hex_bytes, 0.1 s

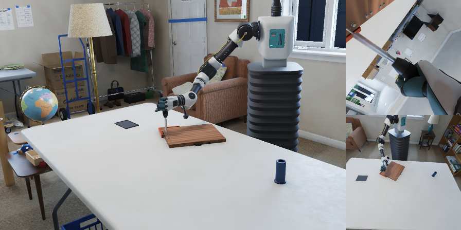R -128 517 1871, -99 2 14, -14 -2 -99, 0, tips 35 64 103, 20 38 68, 5 37 67, -10 34 62, -23 34 57. Base. Camera 692, -1 29 96, 100 4 0

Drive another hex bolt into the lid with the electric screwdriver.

808801801800800800FFF800800800800800800813800800800800800800800800800800800
